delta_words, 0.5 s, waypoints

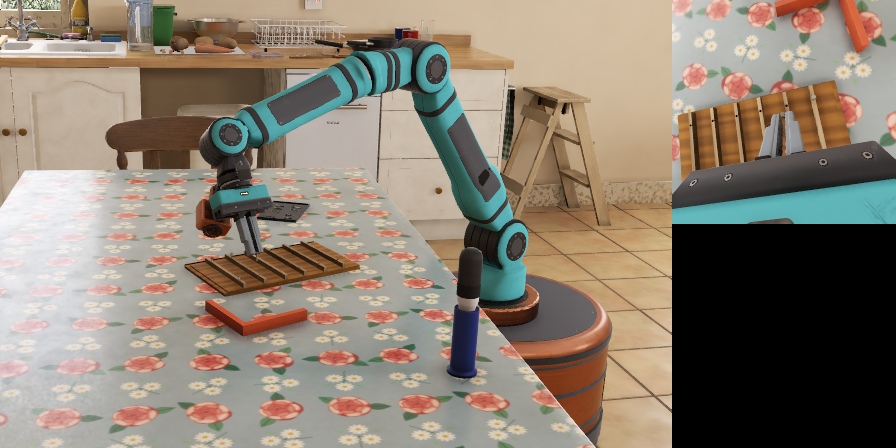R -142 573 1655, 31 84 -44, -82 1 -57, 6. Base. Camera 1395, 1 30 95, 100 -3 0

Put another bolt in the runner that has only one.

R right 2 down 13 near 7 tipaway 0 open 1 B500500500
